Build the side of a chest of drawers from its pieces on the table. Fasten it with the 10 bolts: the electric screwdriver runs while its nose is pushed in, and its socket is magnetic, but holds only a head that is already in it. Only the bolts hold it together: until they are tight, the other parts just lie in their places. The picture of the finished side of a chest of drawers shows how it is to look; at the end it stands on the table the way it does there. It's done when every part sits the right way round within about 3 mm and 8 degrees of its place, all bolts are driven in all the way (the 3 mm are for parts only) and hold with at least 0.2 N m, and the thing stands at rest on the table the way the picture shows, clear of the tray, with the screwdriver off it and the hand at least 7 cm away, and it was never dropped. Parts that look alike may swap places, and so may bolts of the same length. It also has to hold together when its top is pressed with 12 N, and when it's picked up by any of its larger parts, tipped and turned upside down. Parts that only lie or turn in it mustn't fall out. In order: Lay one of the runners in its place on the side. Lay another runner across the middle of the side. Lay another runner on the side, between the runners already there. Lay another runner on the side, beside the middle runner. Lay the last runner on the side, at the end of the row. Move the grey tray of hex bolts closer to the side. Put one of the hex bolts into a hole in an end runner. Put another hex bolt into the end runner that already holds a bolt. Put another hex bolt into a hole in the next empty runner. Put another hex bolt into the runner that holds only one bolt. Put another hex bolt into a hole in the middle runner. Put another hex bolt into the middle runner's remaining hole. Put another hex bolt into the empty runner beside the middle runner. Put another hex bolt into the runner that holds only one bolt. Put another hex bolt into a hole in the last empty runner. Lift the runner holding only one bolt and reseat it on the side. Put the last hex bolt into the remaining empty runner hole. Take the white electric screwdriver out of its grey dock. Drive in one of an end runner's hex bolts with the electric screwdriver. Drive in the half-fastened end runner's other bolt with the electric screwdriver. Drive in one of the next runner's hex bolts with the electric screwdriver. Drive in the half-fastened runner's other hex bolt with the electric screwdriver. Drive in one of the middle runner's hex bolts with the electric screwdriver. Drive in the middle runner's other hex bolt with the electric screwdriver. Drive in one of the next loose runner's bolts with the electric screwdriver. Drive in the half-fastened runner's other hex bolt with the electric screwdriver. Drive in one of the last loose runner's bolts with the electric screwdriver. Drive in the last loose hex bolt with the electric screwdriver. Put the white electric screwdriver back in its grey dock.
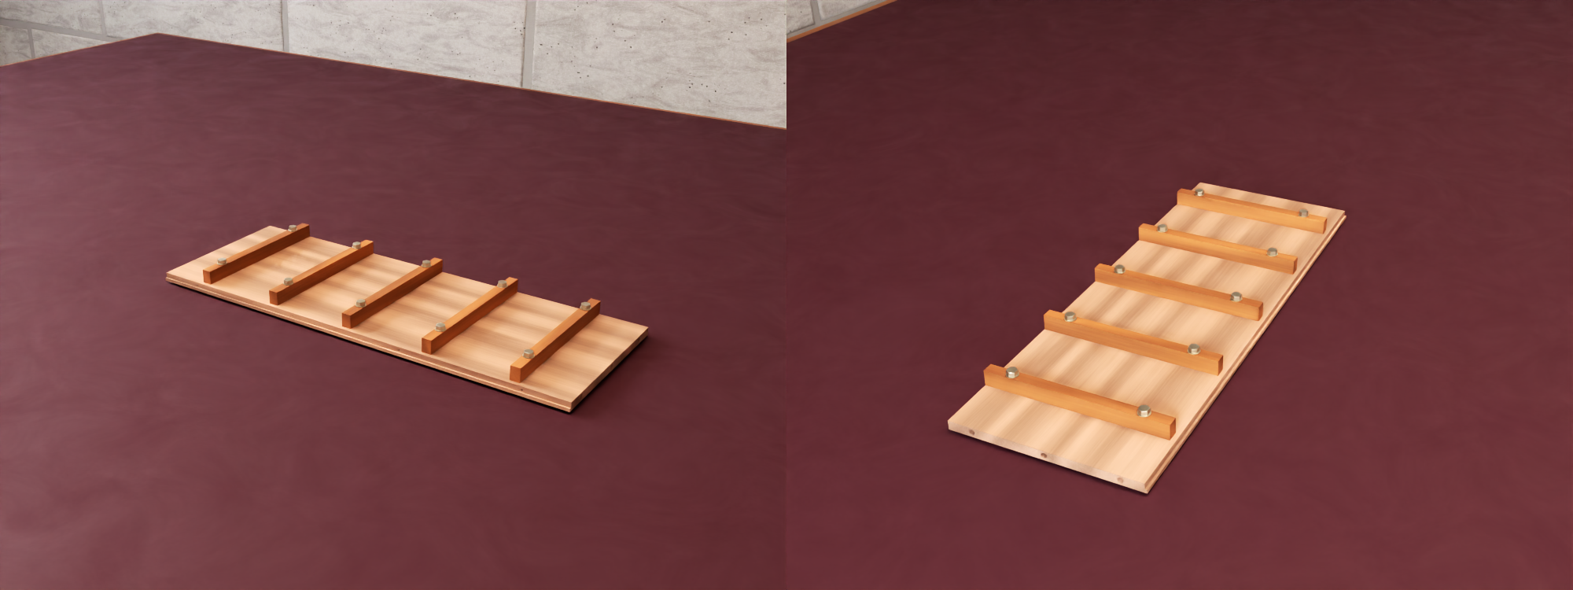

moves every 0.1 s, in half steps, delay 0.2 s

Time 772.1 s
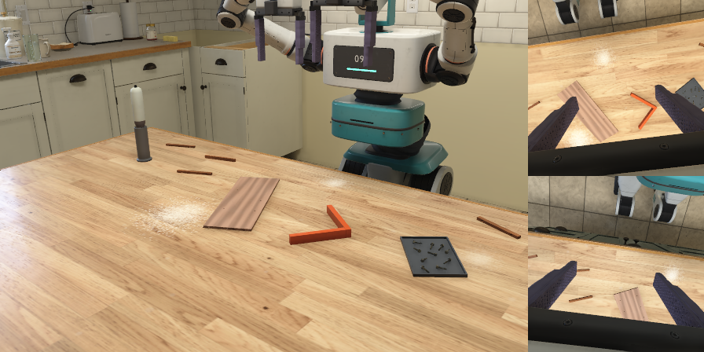C521 R509557632500600501576500435128e474524688 L543549559500600500577500436128e610515564

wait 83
B504500500
B515500500
B530500500
B539500500
B536500500
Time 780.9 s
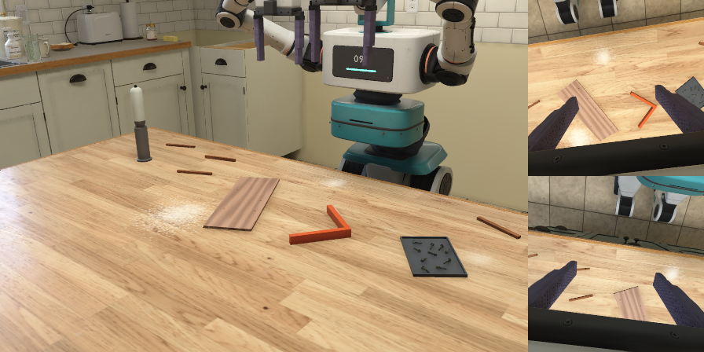C521 R508557630500600500576500435128e472524686 L542549558499600499577500436128e609515562

B523500500
hold
hold
hold
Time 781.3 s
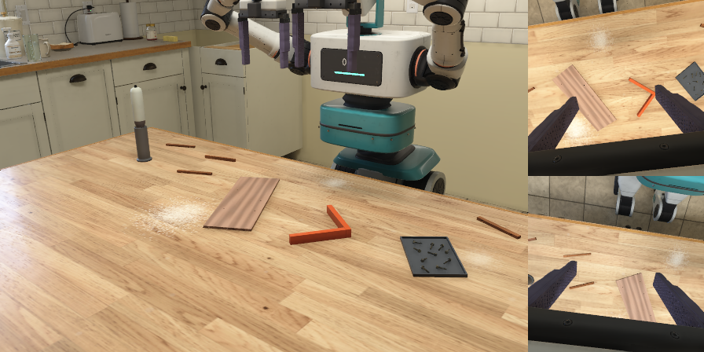C521 R498557618500600501576500435128e463524675 L532549545500600500577500436128e599515551

hold
hold
hold
hold
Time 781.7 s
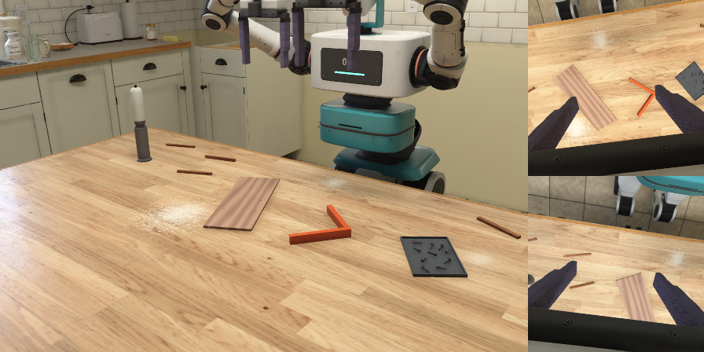C521 R498557619500600501576500435128e463524675 L532549546500600500577500436128e599515551

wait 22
R496508502500504500500
R490518504500512500460e497500520
R480534507500522500460e497496538
R472548511500530500460e497496550
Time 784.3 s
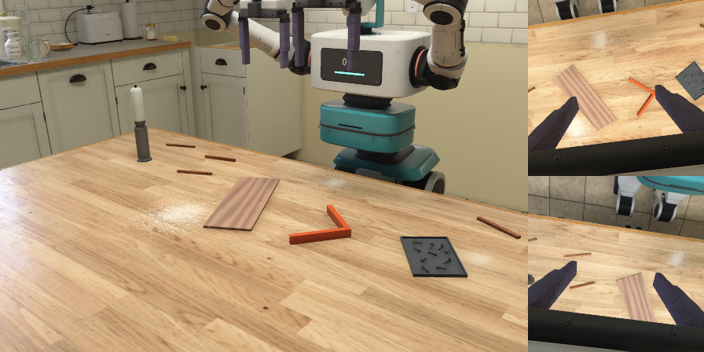C521 R498558619500600501575500434128e463524675 L532549546500600500577500436128e599515551

R460566513500540500460e492508556
R452578517500548500460
R447584519500552500460
R445588519498556500468e483542548
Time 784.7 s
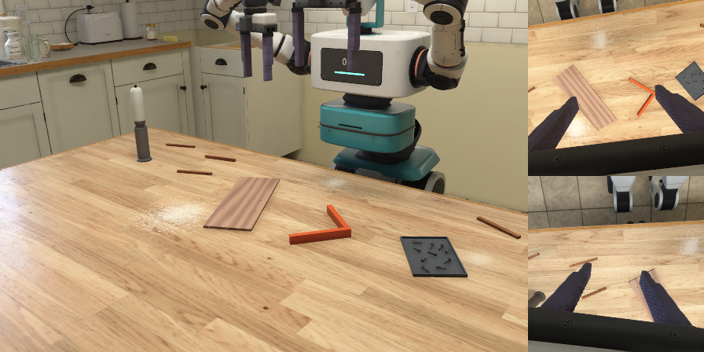C521 R492569621500600501558501419073e462524685 L532549546500600500577500436128e599515551

R447590519498556500500
R447590521500554500500
R447590521500554500500
R447590519500556500500
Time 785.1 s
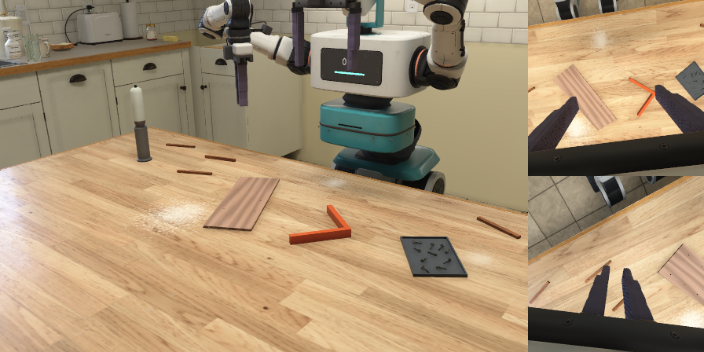C521 R480588625501600500520500402021e457534696 L532549546500600500577500436128e599515551

R452588517500552502500
R456584515500546502500
R464574513500538500500
R472564509500530500500
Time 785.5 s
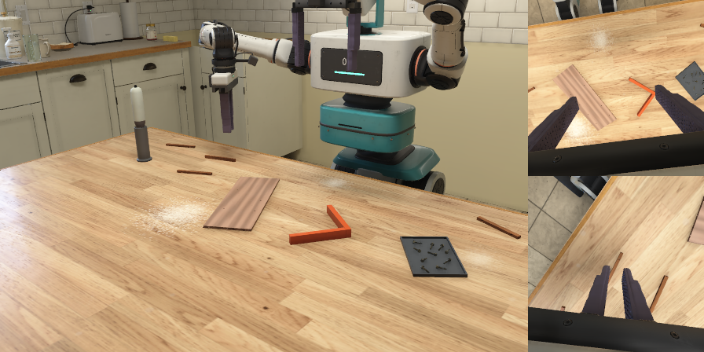C521 R469609630501600500478500402021e456544703 L532549546500600500577500436128e599515551

R484550504500518502500
R492536502498508502500
R496522502
R498512500
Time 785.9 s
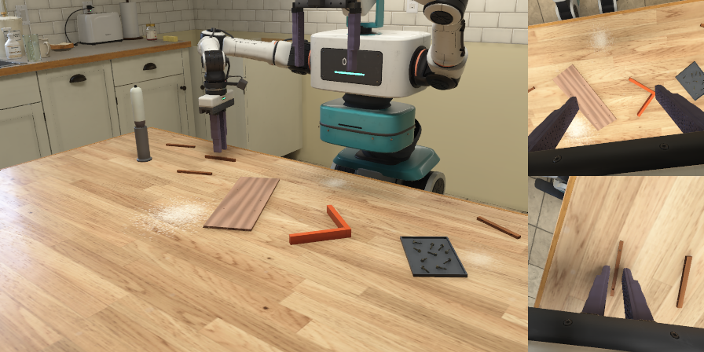C521 R462623632501600500456501410021e455550706 L532549546500600500577500436128e599515551

R500506500500500500500
hold
hold
hold
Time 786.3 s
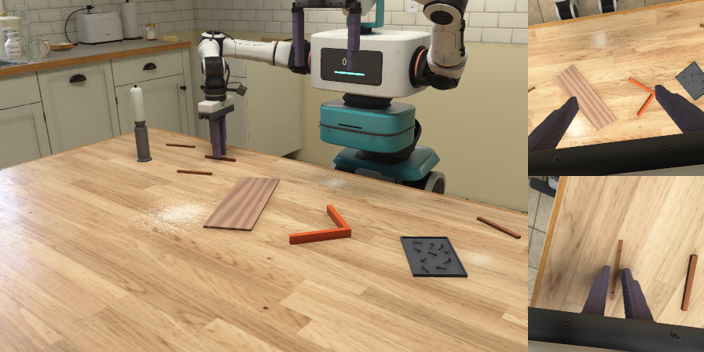C521 R462627632501600500455500411021e455552706 L532549546500600500577500436128e599515551

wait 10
R500502500
R500506500
R500510500
R500510500
R500506500
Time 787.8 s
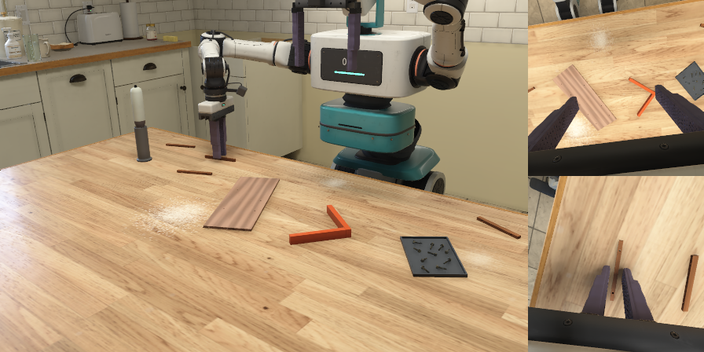C521 R462627632501600500455500411021e455552706 L532549546500600500577500436128e599515551

R500504500
hold
R500502500500500500479
hold
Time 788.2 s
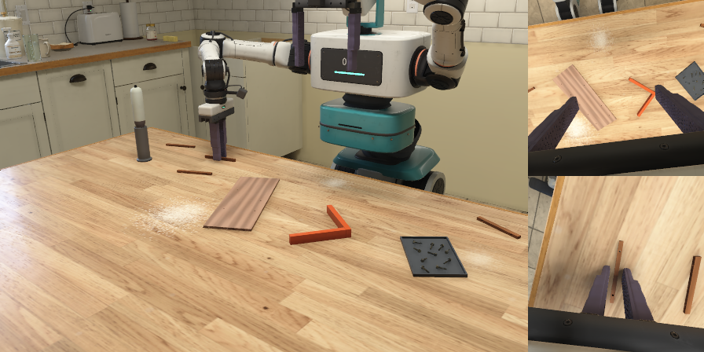C521 R462629632501600500455500411021e455552706 L532549546500600500577500436128e599515551

hold
hold
hold
hold
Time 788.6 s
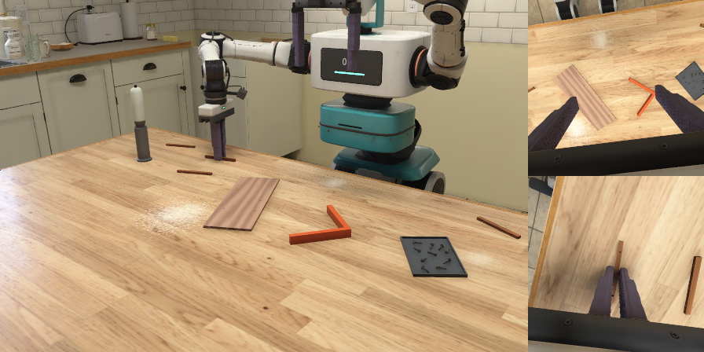C521 R462629632501600499455500411006e455552706 L532549546500600500577500436128e599515551

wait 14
R500496500
R500492500
R500486498
R502478496
R506474488e498482486
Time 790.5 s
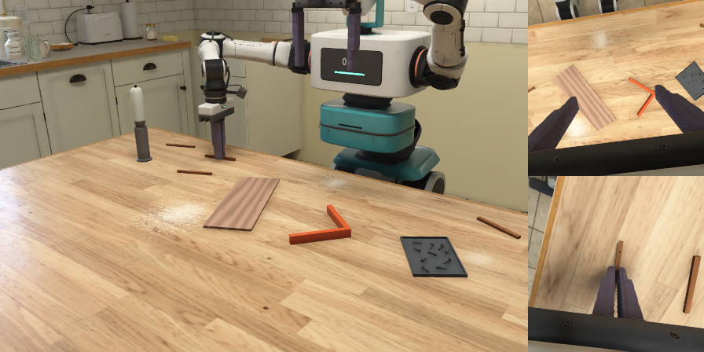C521 R462628632501600500455500411005e455552706 L532549546500600500577500436128e599515551

R513472476502496500500
R521476459500494500500
R530482443500494500500
R536488429500492500500
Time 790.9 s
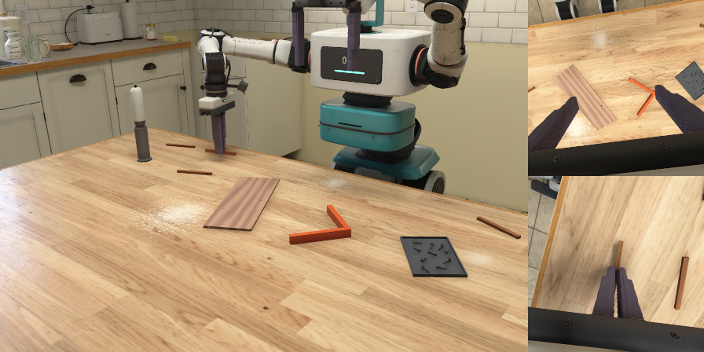C521 R463623629501600500456500410005e454549703 L532549546500600500577500436128e600514551

R542494417500490500500e502478410
R546498411498488500500
R549498409498488500500
R549498409498488500500
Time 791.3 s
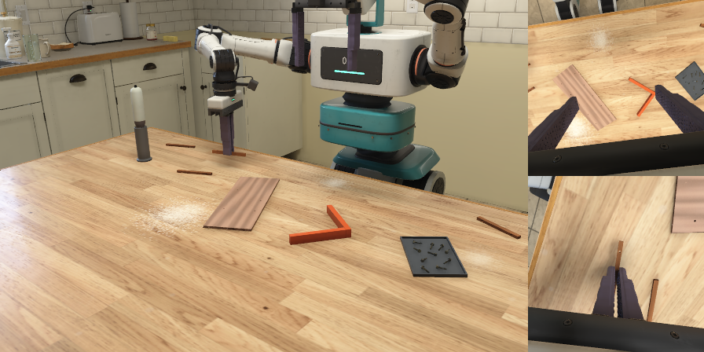C521 R471620614500600501462501408005e454545685 L532549546500600500577500436128e599515551

R548500411498490500500
R544502415498490500500
R540504421498490500500e530498423
R532510435498492500500
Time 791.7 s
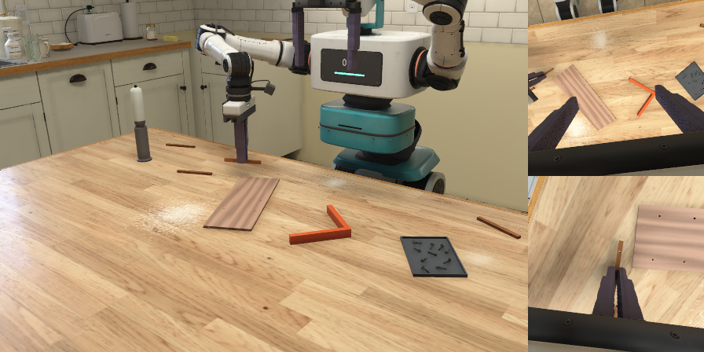C521 R482620594500600501470501405005e458543664 L532549546500600500577500436128e599515551

R525518451498494500500
R515520468498496500500
R506520482498498500500
R502516492
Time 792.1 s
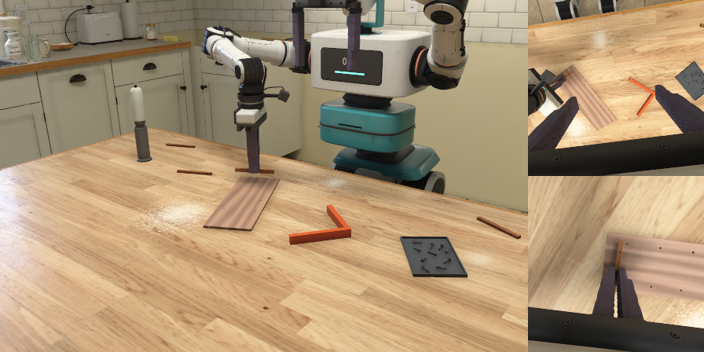C521 R490622579501600501476501403005e465544648 L532549546500600500577500436128e599515551

R500512498
hold
R500502500
hold
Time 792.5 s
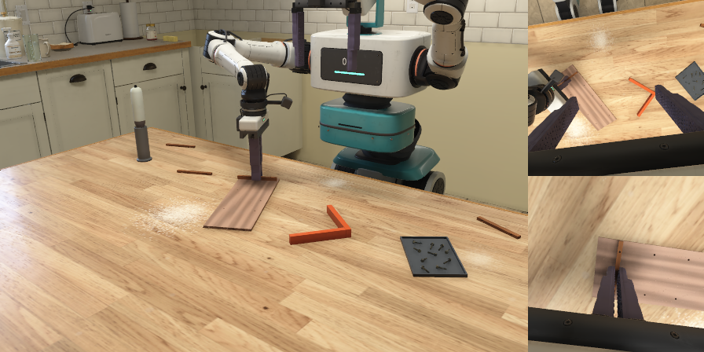C521 R491625577501600500477500403005e465546646 L532549546500600500577500436128e599515551

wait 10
R500502500
R500506500
R500508500
R500506500
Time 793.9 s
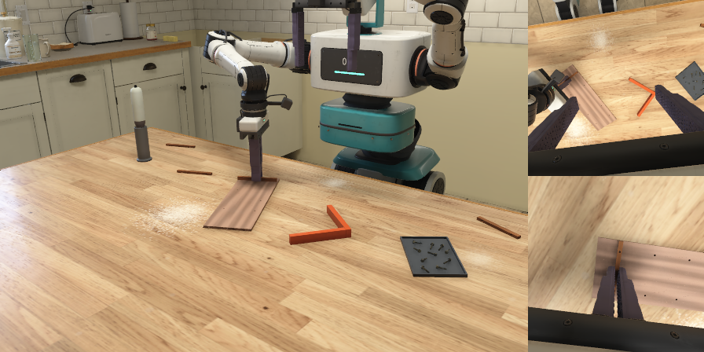C521 R491626577501600500477500403005e465546646 L532549546500600500577500436128e599515551

hold
R500502500
hold
hold
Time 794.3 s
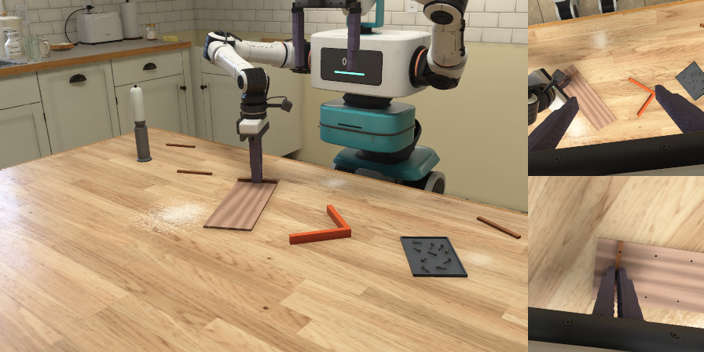C521 R491627577501600500477500403005e465547646 L532549546500600500577500436128e599515551

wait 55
R500500500500500500514
R500500500500500500511
hold
hold
hold
hold
R500498498
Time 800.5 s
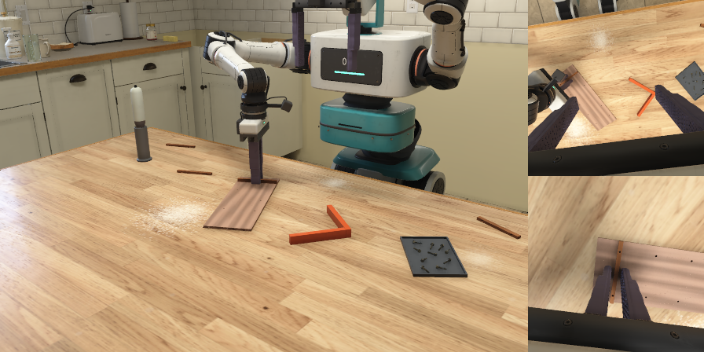C521 R491627577501600500477500403016e465547646 L532549546500600500577500436128e599515551

R498494500
R498488500
R498482502
R492478506
R480476513
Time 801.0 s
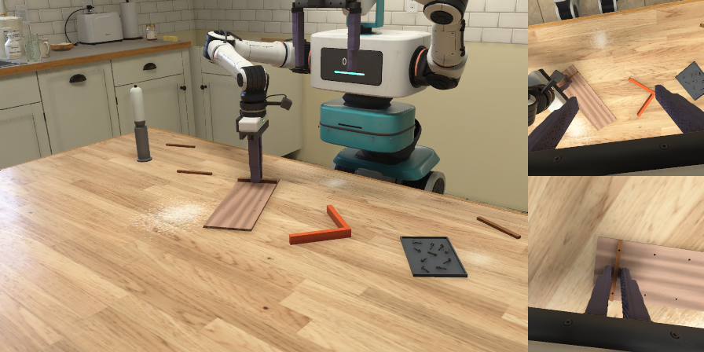C521 R491625577501600500477500403016e465547646 L532549546500600500577500436128e599515551

R463478521500502500508
R449484529500504500500
R437490538
R425496548502504500500e476496557
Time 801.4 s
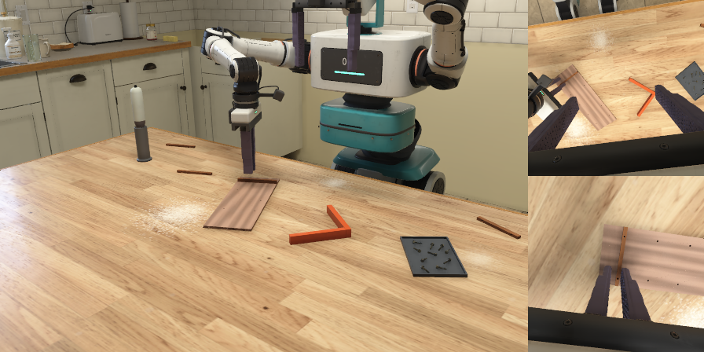C521 R485620580501600499476500403016e463544650 L532549546500600500577500436128e599515551

R417500552502506500500
R415502552500506500500
R421506550500504500500
R431510544502504502500
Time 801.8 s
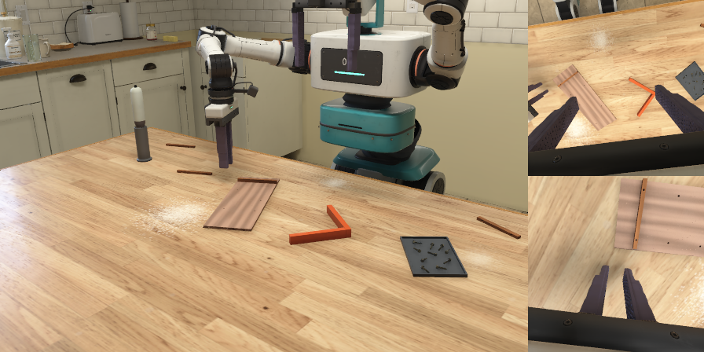C521 R468619591501600500472500404024e458544663 L532549546500600500577500436128e599515551

R443514536502504502500
R457518527
R469520519500502500500
R484520510
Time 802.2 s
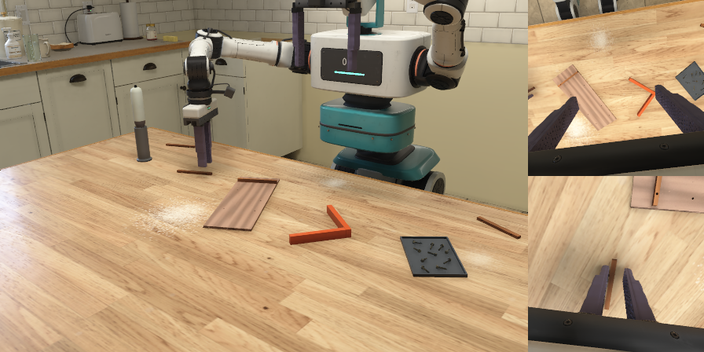C521 R453622600501600500470500405024e455547673 L532549546500600500577500436128e599515551

R494518504
R498514500
R500508500
R500504500
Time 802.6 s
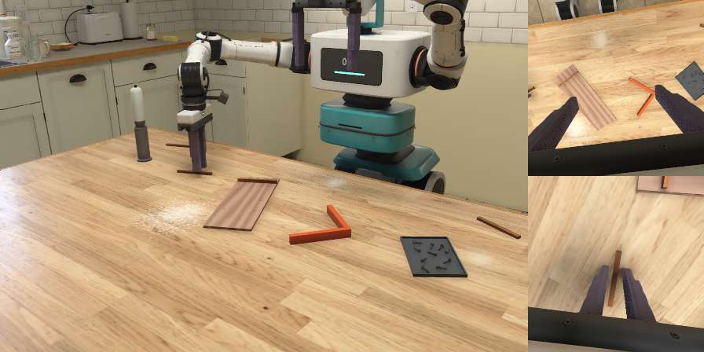C521 R450626602501600500469500405024e454549676 L532549546500600500577500436128e599515551

hold
hold
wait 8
R500504500
R500508500
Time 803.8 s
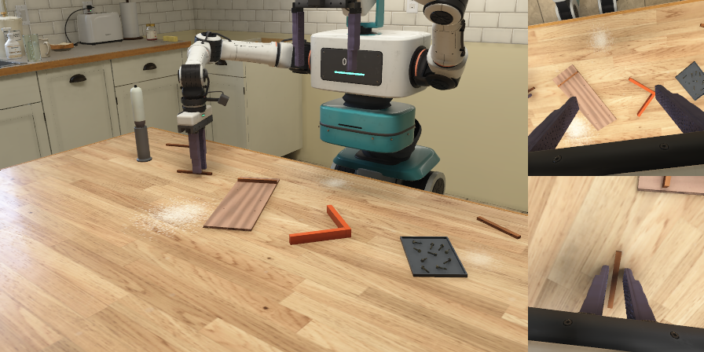C521 R450627602501600500469500405024e454550676 L532549546500600500577500436128e599515551

R500510500
R500508500
R500506500
hold
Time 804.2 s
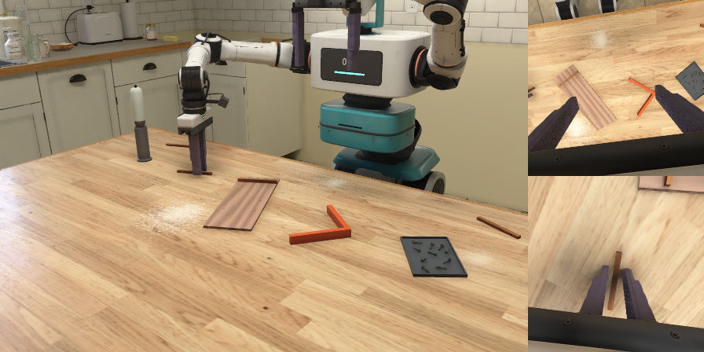C521 R450629602501600500469500405024e454550675 L532549546500600500577500436128e599515551

hold
R500500500500500500483
hold
hold
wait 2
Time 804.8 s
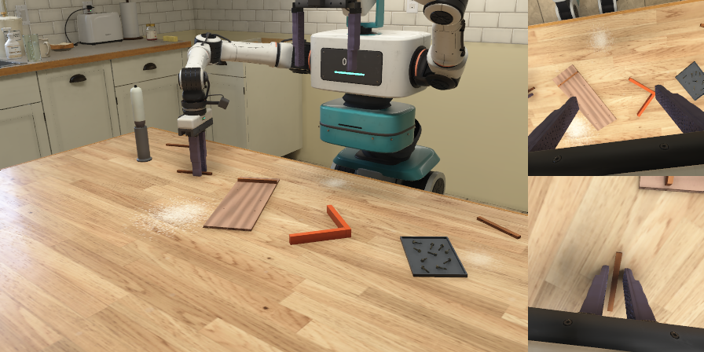C521 R450629602501600500469500405024e454551675 L532549546500600500577500436128e599515551

R500500500500500500497
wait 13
R500496500
R500490500
R502482498
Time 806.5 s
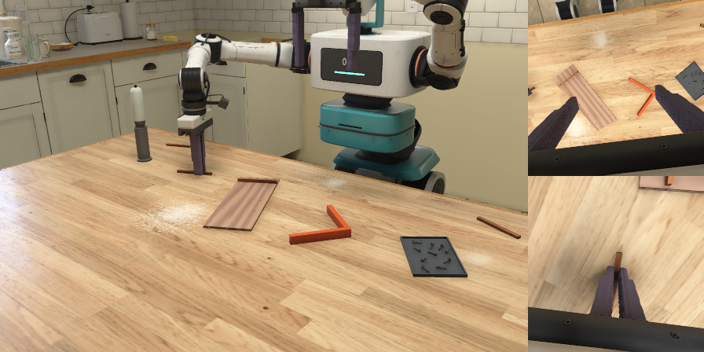C521 R450629602501600500469500405009e454551675 L532549546500600500577500436128e599515551

R506474498498498498500e502484504
R518466494494490494500
R532462487490482490500
R553464479484474486500
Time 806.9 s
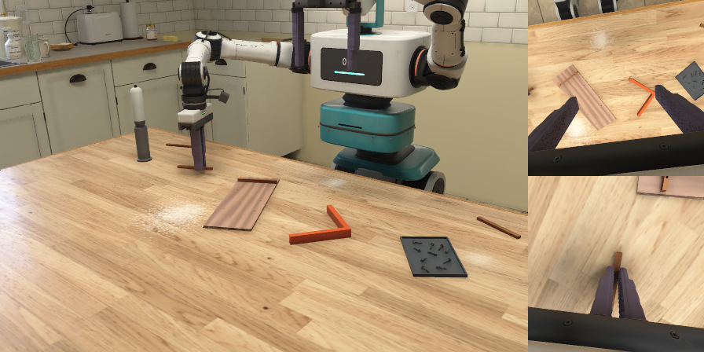C521 R451624601502600499470499404009e454549676 L532549546500600500577500436128e599515551

R569466474479464481500
R583468468471456479500 L498508504504500504500
R593470465465454477500 L494518508508500508500e520506489
R599470463461454479500 L490534512514500516500e539512481
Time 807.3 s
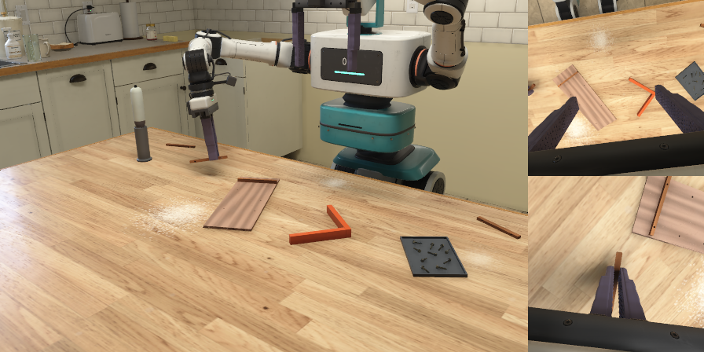C521 R464616596515598487493488401009e453548679 L532549546499600500577501436128e599515551

R599472463459454481500e495522520 L486548518519500525460
R597470461454454485500 L481566523527500531460
R597468461450456487500 L475580531533500537460
R595472465450460487500 L473586533537500541460
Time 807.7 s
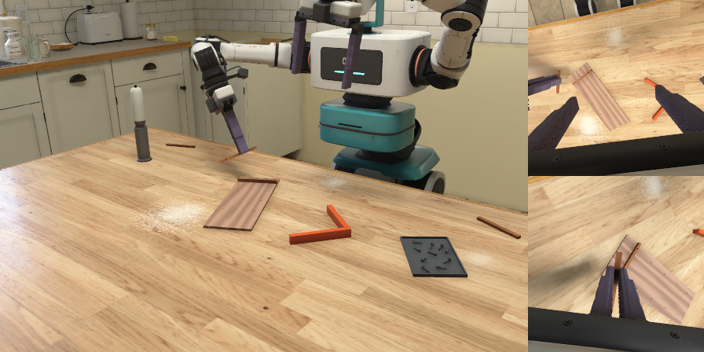C521 R486610588538587468524457413009e452553684 L529558550485598512575519437128e608518546

R591472466450464489500 L475582533537500543460
R579476470456472493500 L479572529531500537460
R565482476464478495500e500524498 L483558524525500529460
R544488483472484495500 L486540516519500521476
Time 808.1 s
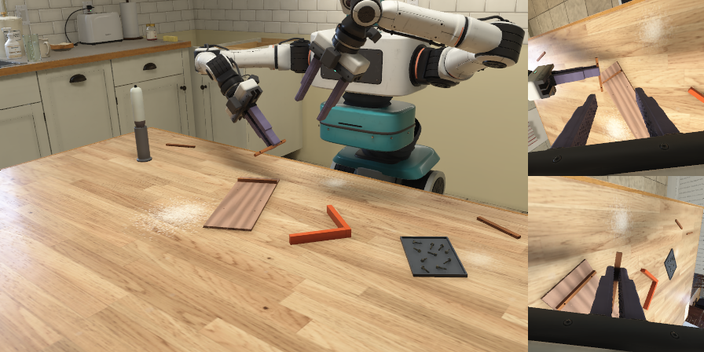C521 R506604580556568453541428444009e452561686 L523576557457583536563556446054e624537535

R528492489482492498500 L492526510512500512500
R514494496492496500500 L496512506506500506500
R504498500 L500504502
R498500500500500498500
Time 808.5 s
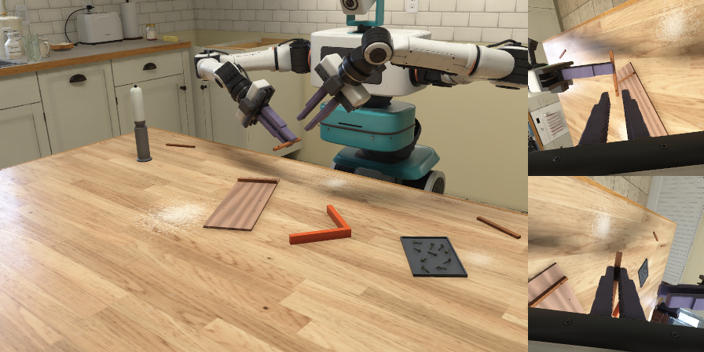C521 R515601577562558447544418463009e452565685 L521584560446571545555570454021e631549533

hold
hold
hold
hold
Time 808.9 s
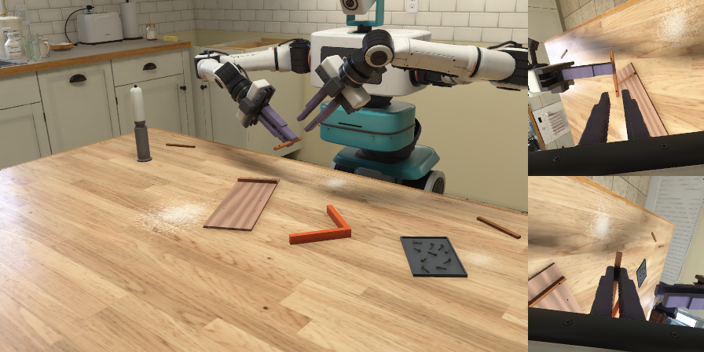C521 R515601577563557447543418463009e452566685 L521584560446571545554571454021e632550533

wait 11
R500502500506504496500 L500500500502496498500
R500502498512510492500 L500500500506492494500
R498500496522520485500 L502500502512484488500
R496498496533530475500 L502500504518476485500
R496500496543540465500 L502500504525466479500
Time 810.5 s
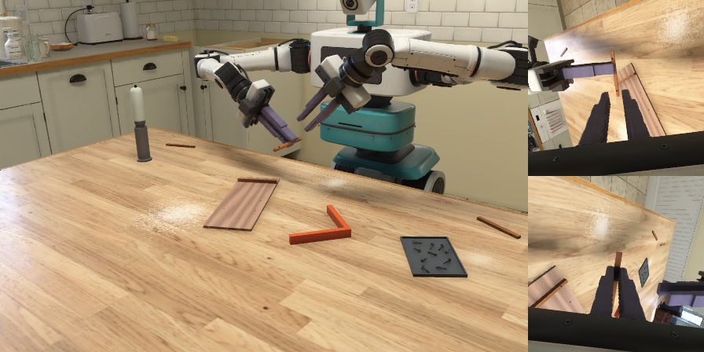C521 R515601576563558448540419458009e452565684 L521584560446571545557570458021e632549533

R494502494553548459500 L504502504531460475500
R494502494559554458500e500466488 L504500504533458473500
R494500494561558456500 L504500504535456471500
R494500494559560456500 L506500506535454469500
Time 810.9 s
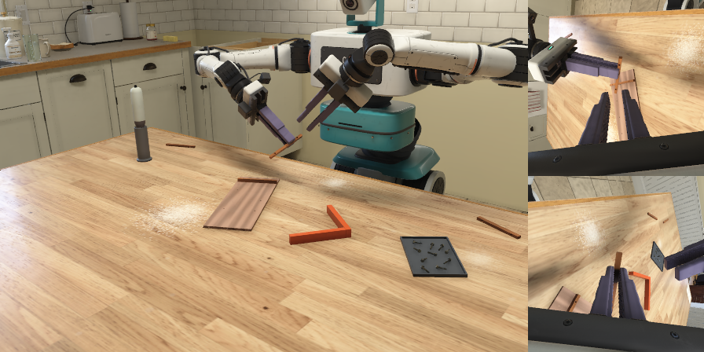C521 R514601575562559448503433426009e452562683 L521584561446571545575565487021e633548533

R492502494559560454500 L506502506535454469500
R492498494559560456500e504464488 L504500504535454471500
R494500494559560456500 L504500504535454471500
R494498492557562458500 L504498504535454469500e506484506
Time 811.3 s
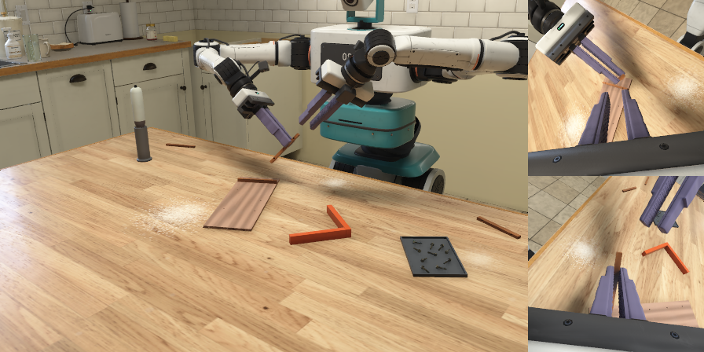C521 R513601574559563450450480416009e452555680 L522584562446571545584545530021e634544534

R492498494557564458500 L504498504535454469500
R492500494557564458500e510460488 L504500504535454471500
R494500492557564458500 L504502504535454471500e506484506
R494500494555564460500 L504500506535454471500
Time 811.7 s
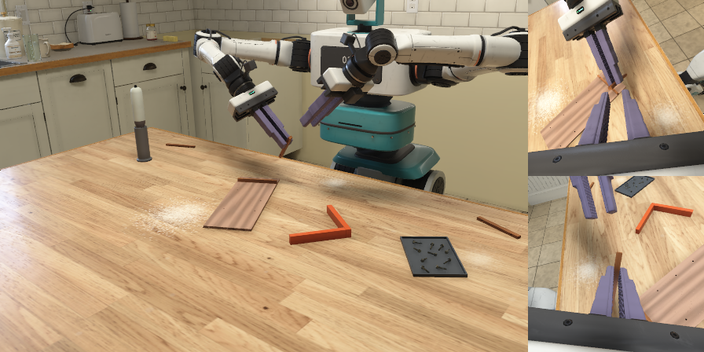C521 R512601573557566451419534452009e454547678 L523584563446571545573513567021e635542535

R494500496551562461500 L504498506533456471500
R494502494545554467500 L504500504535456469500
R496500494537542473500 L504500504535454469500
R496500498525530481500 L504500504533454469500
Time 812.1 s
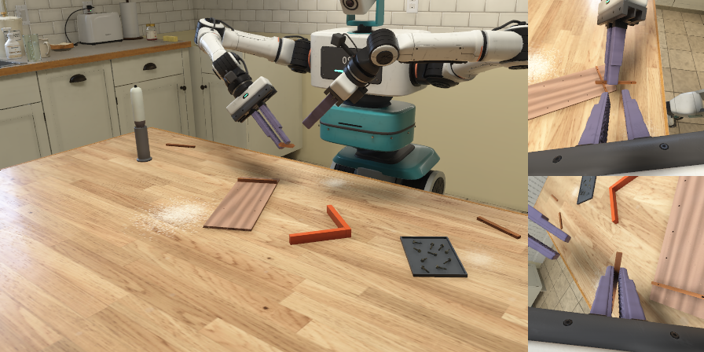C521 R511601571555569452427567513009e456539675 L524585564446571545544478587021e637539536

R498500500516520488500 L504500506535454471500
L504500506535454471500e506480508
R500500498502502500500 L506500504535454469500
L504500504533456471500
